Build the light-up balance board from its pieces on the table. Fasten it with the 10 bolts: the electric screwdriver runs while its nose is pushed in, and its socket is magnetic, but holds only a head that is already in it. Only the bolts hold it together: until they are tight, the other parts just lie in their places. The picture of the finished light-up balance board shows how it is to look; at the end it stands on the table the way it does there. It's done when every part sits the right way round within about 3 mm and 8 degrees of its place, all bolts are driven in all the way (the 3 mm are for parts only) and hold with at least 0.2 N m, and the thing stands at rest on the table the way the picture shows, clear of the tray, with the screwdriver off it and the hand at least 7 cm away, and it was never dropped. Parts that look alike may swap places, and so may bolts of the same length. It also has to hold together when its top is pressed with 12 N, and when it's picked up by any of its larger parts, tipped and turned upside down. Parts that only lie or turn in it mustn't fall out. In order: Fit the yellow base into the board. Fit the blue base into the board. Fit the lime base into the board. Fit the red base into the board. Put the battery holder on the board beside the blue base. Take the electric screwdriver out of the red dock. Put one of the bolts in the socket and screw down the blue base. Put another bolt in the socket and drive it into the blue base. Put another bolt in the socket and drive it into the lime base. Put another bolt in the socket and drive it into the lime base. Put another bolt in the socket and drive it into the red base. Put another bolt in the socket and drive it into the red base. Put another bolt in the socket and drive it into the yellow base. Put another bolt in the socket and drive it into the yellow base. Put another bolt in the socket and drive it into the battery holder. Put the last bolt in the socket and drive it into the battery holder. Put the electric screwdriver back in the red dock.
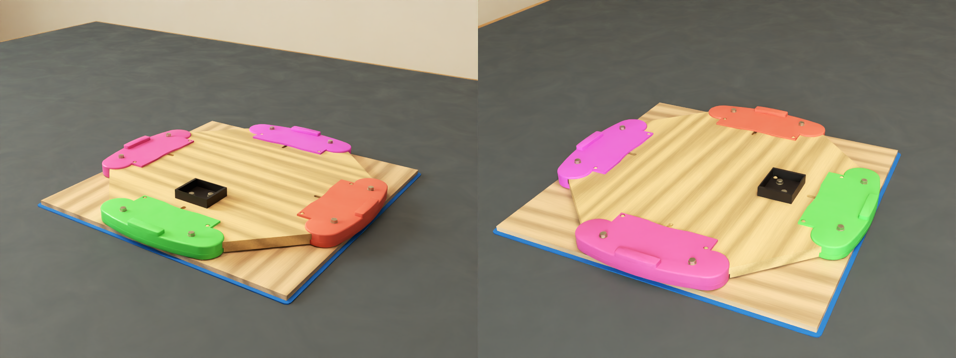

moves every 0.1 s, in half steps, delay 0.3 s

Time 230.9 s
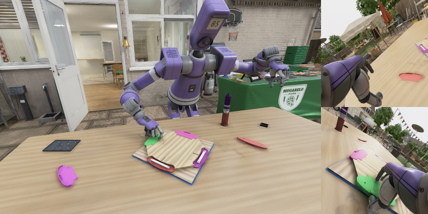C521 R490609421515598492582483445033t514514613i516580614m506545563r490543556e448561507 L655546439496597475512525596041t515492618i515414619m506457574r490460566e684538537

R481488510505502510500t500497501i499502500m500500506r500498507
R481490510506502513500t500498500m500500506r500499505
R484496509505502510500m500499505r500500504
R490502505
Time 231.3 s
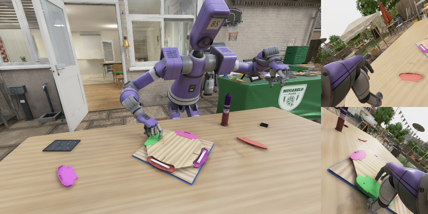C521 R488606422511599493582487445040t515509618i516585619m506544569r490540562e447558508 L655546439496597475513526596041t515492618i515414619m506457574r490460566e684538537

R497506503501500503500m500500502
hold
hold
hold
